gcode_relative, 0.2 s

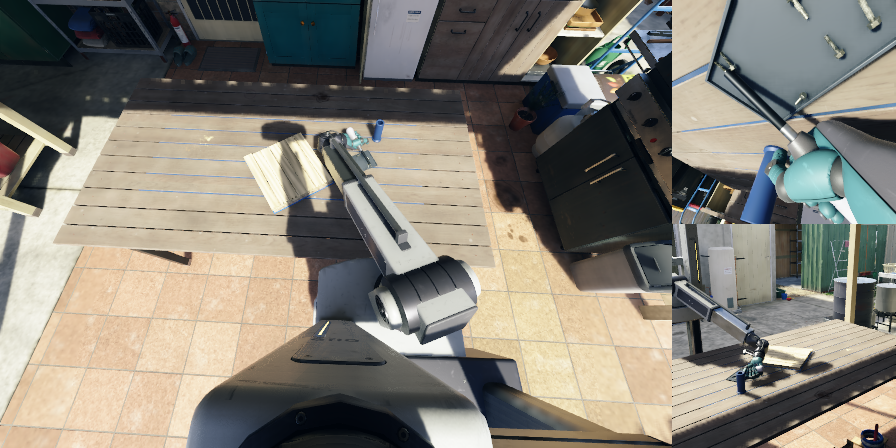R 775 48 62, 47 -86 19, 27 -7 -96, 0, tips 35 66 101, 18 32 75, 5 29 74, -8 26 68, -20 27 69. Base. Camera 10 174 884, 36 1 -93, 3 -100 0

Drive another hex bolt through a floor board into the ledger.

G91 G1 X-0.6 Y-3.2 Z-0.5 A0.2 B0.0 C-1.5 S0.0
